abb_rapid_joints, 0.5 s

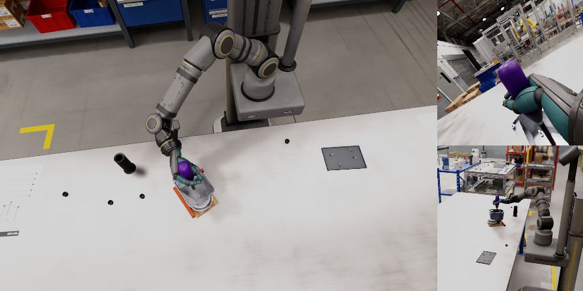R joints 68 40 17 85 78 69 -38, 507 -272 204, 46 86 -23, 88 -48 -1, 0, tips 13 39 103, 17 53 104, 4 41 104. Torso joints 431. Base. Camera 752 -216 870, -46 1 -89, 11 99 -4
MoveAbsJ [67.6,39.5,17.0,84.5,77.9,68.7,-37.9], vmax, fine, tool0;
g_MoveTo 0.0;
Set_thumb [13.2,39.4,102.7];
Set_index [17.5,52.6,103.6];
Set_middle [3.9,41.0,103.6];
Set_torso [431.4];
Set_base [0.0,0.0,0.0];

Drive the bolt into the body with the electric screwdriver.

MoveAbsJ [67.7,39.6,16.9,84.6,77.9,68.7,-38.3], vmax, fine, tool0;
g_MoveTo 0.3;
Set_thumb [11.1,43.7,101.2];
Set_index [17.1,50.4,102.8];
Set_middle [3.3,39.0,102.7];
